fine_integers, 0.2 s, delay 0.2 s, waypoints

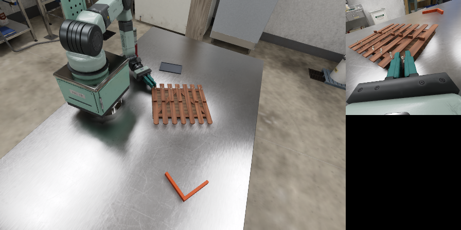R 184 228 40, 89 -41 -20, -41 -91 0, 12. Camera 527 -560 773, -16 64 -75, 92 37 12
18381,22778,3959,21974,-4750,17881,1208

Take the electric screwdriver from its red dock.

16844,24275,7740,22003,-4748,17876,1208
